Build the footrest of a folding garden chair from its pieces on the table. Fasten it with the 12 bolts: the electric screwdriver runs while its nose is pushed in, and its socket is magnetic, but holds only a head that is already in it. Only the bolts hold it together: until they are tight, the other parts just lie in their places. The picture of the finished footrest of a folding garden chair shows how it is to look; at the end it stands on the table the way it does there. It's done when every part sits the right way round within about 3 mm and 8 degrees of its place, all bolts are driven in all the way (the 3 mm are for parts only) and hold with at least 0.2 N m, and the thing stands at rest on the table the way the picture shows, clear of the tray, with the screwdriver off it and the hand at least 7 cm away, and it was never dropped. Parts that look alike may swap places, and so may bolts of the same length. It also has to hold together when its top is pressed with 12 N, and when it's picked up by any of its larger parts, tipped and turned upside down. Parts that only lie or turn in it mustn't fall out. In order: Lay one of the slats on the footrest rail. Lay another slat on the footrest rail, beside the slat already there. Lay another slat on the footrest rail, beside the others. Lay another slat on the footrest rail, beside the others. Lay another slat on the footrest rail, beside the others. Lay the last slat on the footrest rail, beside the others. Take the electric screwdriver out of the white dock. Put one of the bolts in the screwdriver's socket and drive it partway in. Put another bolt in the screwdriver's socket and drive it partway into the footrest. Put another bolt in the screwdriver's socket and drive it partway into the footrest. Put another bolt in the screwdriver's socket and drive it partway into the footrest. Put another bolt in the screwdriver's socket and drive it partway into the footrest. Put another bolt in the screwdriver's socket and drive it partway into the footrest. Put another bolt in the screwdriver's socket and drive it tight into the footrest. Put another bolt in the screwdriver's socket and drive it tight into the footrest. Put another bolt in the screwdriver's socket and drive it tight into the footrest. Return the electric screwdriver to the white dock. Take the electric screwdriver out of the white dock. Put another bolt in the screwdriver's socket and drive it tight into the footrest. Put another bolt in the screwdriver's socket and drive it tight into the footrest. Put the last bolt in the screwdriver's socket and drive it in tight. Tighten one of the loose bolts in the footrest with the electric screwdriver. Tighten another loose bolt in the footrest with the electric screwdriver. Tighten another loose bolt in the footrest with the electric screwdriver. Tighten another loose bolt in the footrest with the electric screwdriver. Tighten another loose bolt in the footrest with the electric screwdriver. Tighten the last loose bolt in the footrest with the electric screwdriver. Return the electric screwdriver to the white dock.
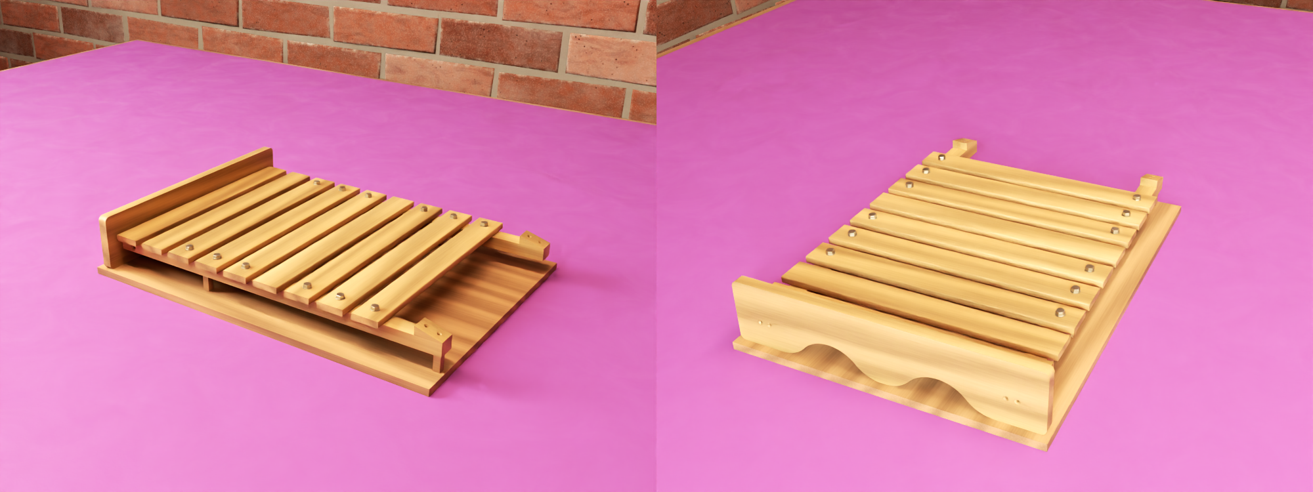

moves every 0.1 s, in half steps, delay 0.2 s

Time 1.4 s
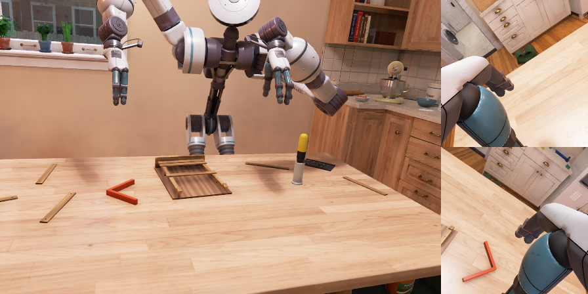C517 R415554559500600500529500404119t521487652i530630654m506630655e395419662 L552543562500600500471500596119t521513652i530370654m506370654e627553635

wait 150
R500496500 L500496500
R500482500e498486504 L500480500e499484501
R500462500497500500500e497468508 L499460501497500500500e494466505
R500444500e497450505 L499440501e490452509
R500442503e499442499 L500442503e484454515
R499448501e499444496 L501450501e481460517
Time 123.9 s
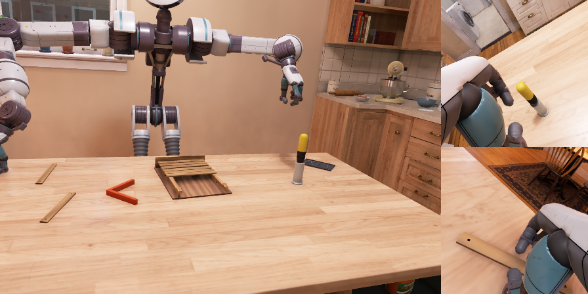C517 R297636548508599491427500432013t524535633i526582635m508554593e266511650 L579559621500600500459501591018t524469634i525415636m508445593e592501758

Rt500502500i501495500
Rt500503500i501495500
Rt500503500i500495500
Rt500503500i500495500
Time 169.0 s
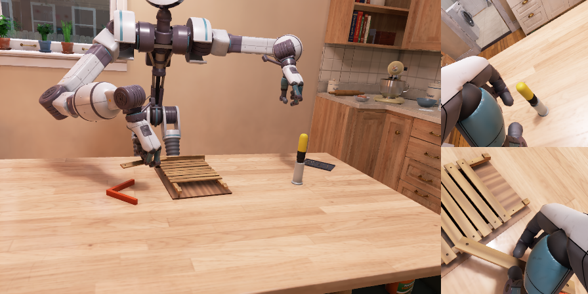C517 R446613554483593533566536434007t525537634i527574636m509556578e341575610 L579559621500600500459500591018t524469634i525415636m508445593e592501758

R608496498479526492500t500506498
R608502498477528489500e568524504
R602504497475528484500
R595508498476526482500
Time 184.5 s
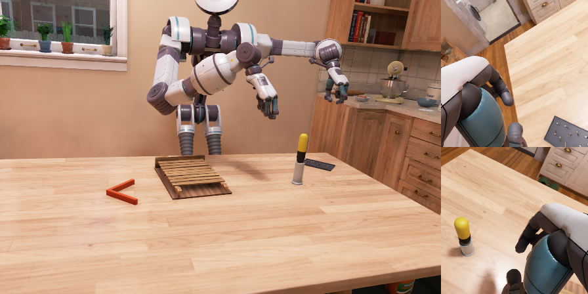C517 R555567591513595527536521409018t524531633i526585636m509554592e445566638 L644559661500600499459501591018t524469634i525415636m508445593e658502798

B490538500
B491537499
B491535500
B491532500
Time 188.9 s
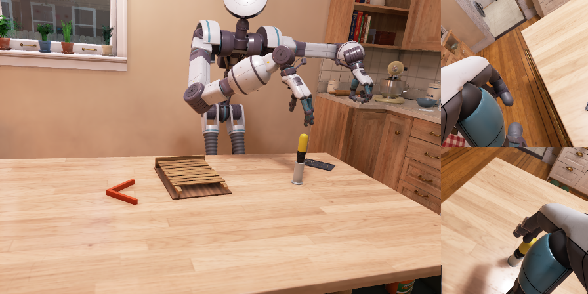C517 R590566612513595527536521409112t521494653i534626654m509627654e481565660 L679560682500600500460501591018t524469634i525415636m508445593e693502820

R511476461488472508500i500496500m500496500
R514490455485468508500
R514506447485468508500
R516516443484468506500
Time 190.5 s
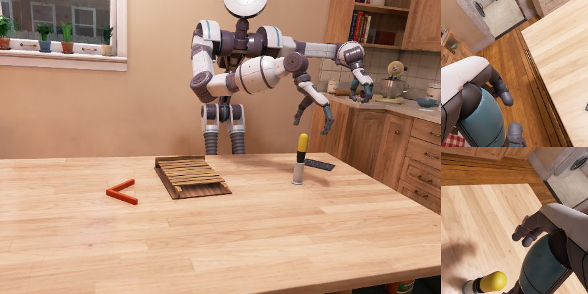C517 R596573585489599501578509439101t521498653i534619655m509619654e487552653 L679559682500600500460501591018t524469634i525415636m508445593e693502820

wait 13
R499502501t500504501i500498500m500497501
R494508505499500501500t500508501i500495500m500494501
R487520509t500511500i500492500m500491500
R478538514499500501500t500511500i500490500m500490500
R474556513500500503500t500510500i500489500m500489500e467528511
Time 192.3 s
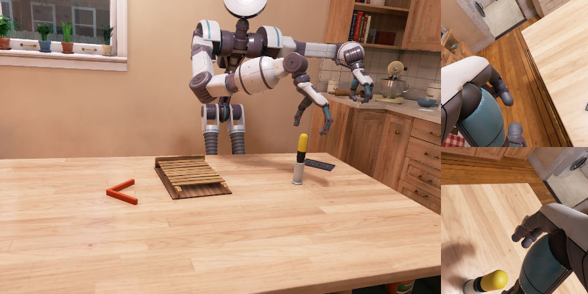C517 R595574586489599500578509439089t522504654i534614655m509613655e486553654 L679559682500600499460501591018t524469634i525415636m508445593e693502820

R482566510t500510500i500489500m500489500
R494566505t500510500i500489500m500488500
R500568503t500509500i500490500m500495500
R500566500t500502500i500495500m500495500
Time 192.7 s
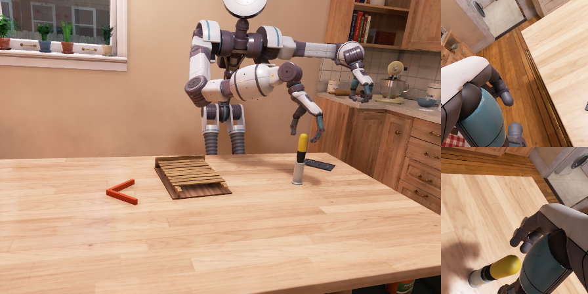C517 R592586588487599500578510439062t522517653i534600655m509599655e481559656 L679559682500600499460501591018t524469634i525415636m508445593e693501820

R500566500t500502500i500496500m500497500
R499562501t500498500i500499500m500499500
R500548500t500506499i500496499m500497499
R499534499t500514498i499492499m500493498
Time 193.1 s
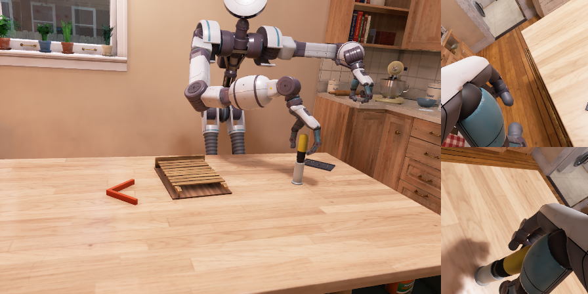C517 R592600588487599500578510439053t522521653i534594655m509594655e481564659 L679559682500600500460501591018t524469634i525415636m508445593e693502820

R500524500t501517497i499491499m500491498
R499520501t500497501i500502501m500501501
Ri501506501
R500504500t499489502
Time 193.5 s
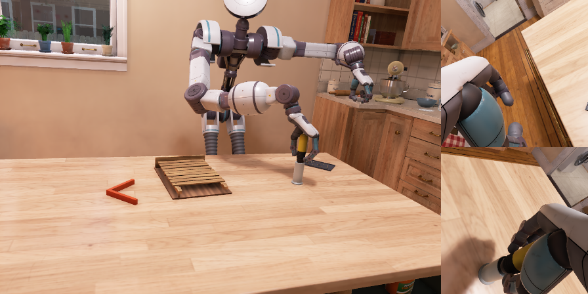C517 R591605588487599500578510438034t522533652i533587654m509588653e481567661 L679559682500600500460501591018t524469634i525415636m508445593e693502820

Rt499499500i500499500m501500500
Rt500506500i500494500m500495500
Rt500507500
Rt500506500i500495500m500495500
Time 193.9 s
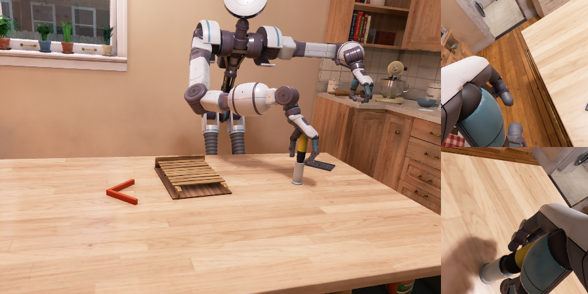C517 R591606588487599500578510439045t521525653i533590655m509591655e481567661 L679559682500600500460501591018t524469634i525415636m508445593e693502820

Rm500498499
Rt501509498i500495499m500495499
Rt501516496i499492498m500492498
Rt501517496i499491498m500491498
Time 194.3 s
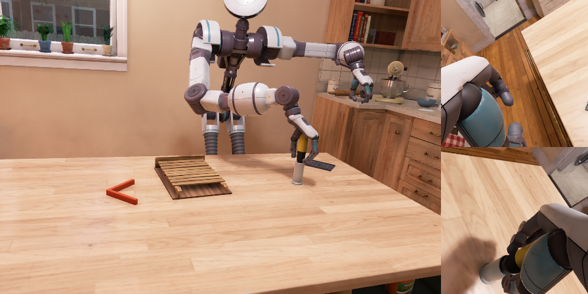C517 R591606588487599500578510439033t522532653i533585655m509586654e481567661 L679559682500600500460501591018t524469634i525415636m508445593e693502820

Rt502521494i499488497m499491497
hold
Rt502521494i498487497m499490497
Ri498487497
Rt502522494i498486497
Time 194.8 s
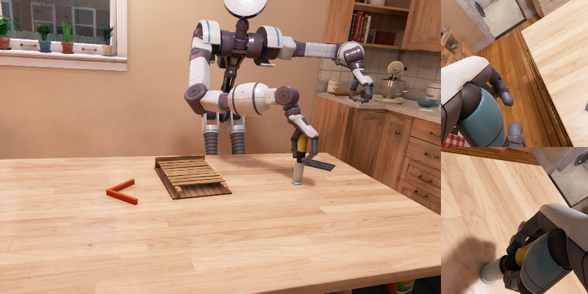C517 R591606588487599500578510439025t522537652i534583654m508582653e481567661 L679559682500600500460501591018t524469634i525415636m508445593e693502820

Rt502522493
hold
hold
Ri498487496
hold
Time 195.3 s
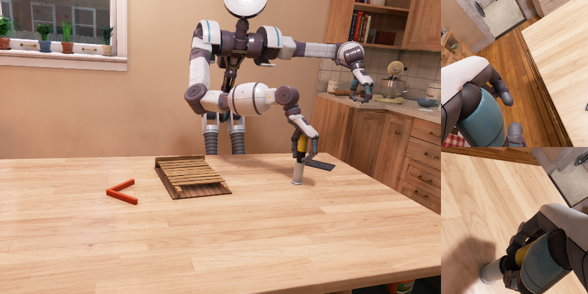C517 R591606588487599500578510439024t522537652i534582655m508581654e481567661 L679559682500600500460501591018t524469634i525415636m508445593e693502820

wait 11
Lt500499500i500502500
R500492500 L492498494500504500500t500495500i501505500
R499480499 L484500485501508499500t500492500i501508500
R500460500 L469518471501516499500t500489500i501505500
R501440501e497474484 L456542459503524497500i501505500
R501426504 L446564452503528497500t500502499i500501499
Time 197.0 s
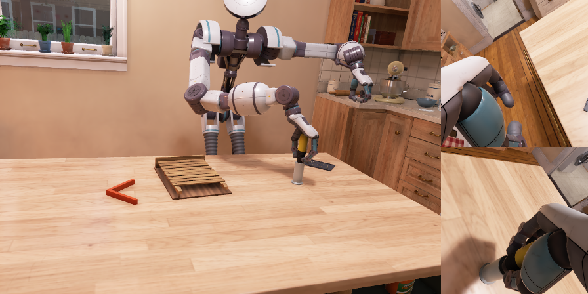C517 R591604588487599500578510439024t522537652i534582655m508581654e480566660 L677560680501600500463500593010t524463634i526421636m508445593e694504816

R501414501 L444576449501526499500i500503499m500500498
R501416501500500500500 L446580449499522499500t500502498i500506498m500501496
R500418500 L448582450499520499500
R499438501 L449584452499518501500t500497499i501505499m500500496
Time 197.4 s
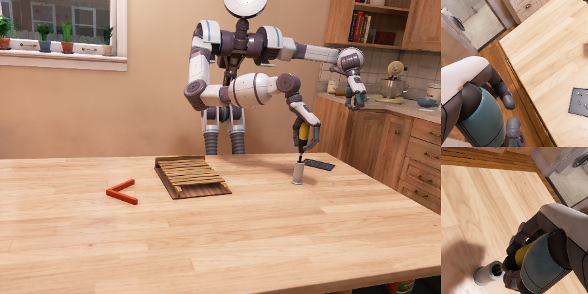C517 R591589589487599499578510438024t522537652i534582655m508581654e481560657 L666572671502600501480499598007t524462633i527424635m508445592e695513804

R497456500 L449586452499518501500t500497499i500503499m500500496
R480474496500502500500 L452588455499516501500t500497500m500500496e493550444
R456476493501506499500 L453592456499516501500t500497500m500500496
R424480487503514497500 L458588459497516503500i500501500m500500496
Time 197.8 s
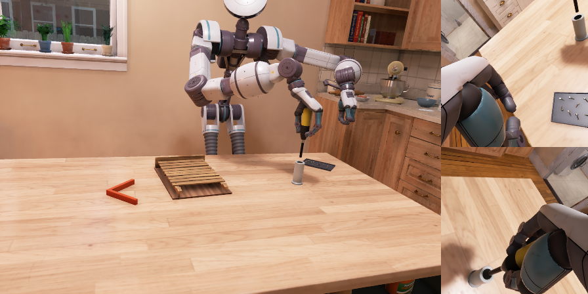C517 R591578589487599499578510439024t522537652i534582655m508581654e480556655 L656590661502600501493499600001t524459631i527430633m509446587e694525792

R403486484504518496500e425504503 L462582467498516504500t500499501i499496502m500500503
R389496484503520497500 L474566477
R386498483503518497500 L485544486499504501500
R388508485504518499500 L496524496t500500501m500500503
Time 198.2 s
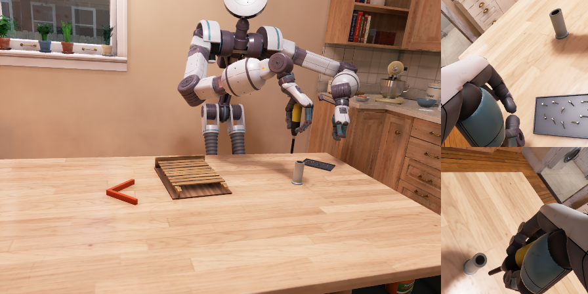C517 R575575587489599502572509431024t522537652i534582655m508581654e466557656 L648607653500600501504499600000t525457632i527429634m509446585e691534783

R388508482503516500500i498486496 L500508500m500500503
R388510482501514501500
R386510483500514500500e412502522 Lm500500503
R386510483501514499500 Lm500500503
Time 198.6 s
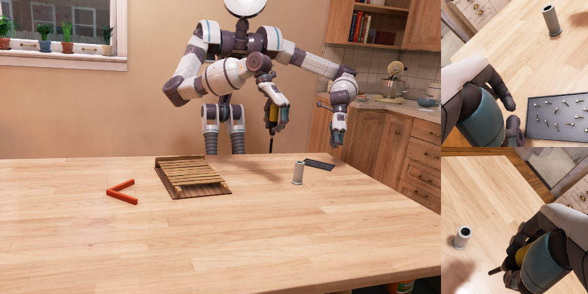C517 R553576584491599504564509423024t522537652i534582655m508581654e449560660 L646612652499600500505500600000t525457633i527427635m509446590e691536783

R388508485501514499500 Lm500499502
R388508485501514501500 Lm500499501
R389510484500514503500
R389512484500514503500
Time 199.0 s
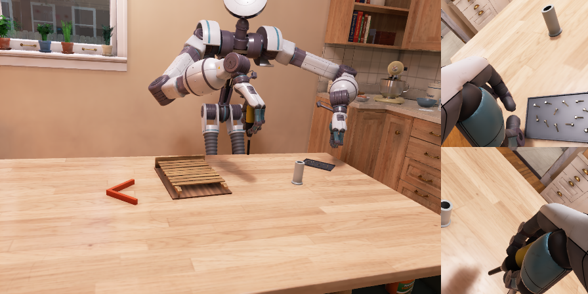C517 R530579581492600505556509418024t522537652i534582655m508581654e432560666 L646612652499600500505500600000t525457633i527427635m509446592e691536783

R390516485499512501500e424490535
R389520486499514501500 L500500500
R389524486499516501500
R396530485498516504500
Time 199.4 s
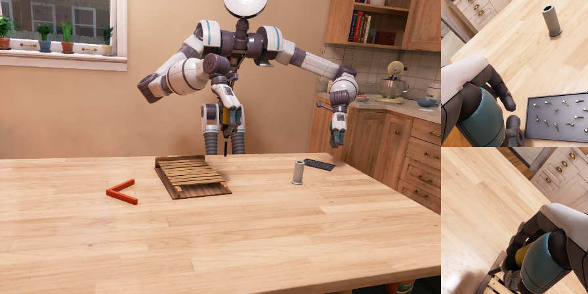C517 R507582578492599506548509413024t522537652i534582655m508581654e417559673 L646612652499600500505500600001t525457633i527427635m509446593e691536783

R407534486498514504500
R435534491497510503500
R461530495
R483518499
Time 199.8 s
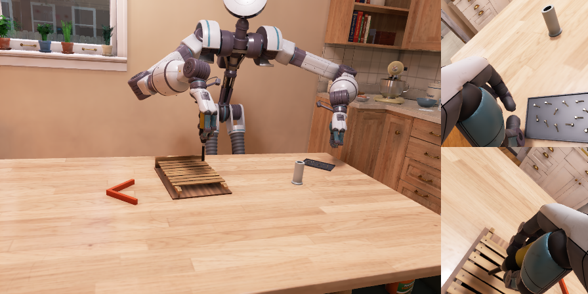C517 R487588575491599506538509408024t522537652i534582655m508581654e407558680 L646612652499600500505500600001t525457633i527427635m509446593e691536783

R494506500
hold
hold
hold
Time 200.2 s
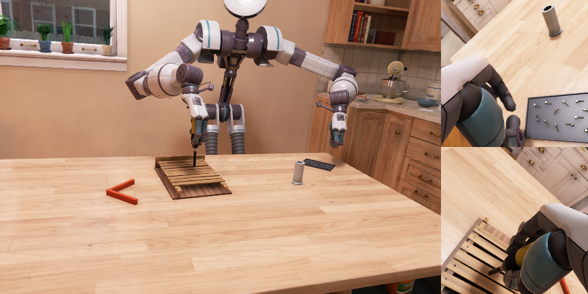C517 R483592575490599505537508408024t522537652i534582655m508581654e406559682 L646612652499600500505500600001t525457633i527427635m509446593e691536783

hold
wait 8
Rm501491497
hold
hold
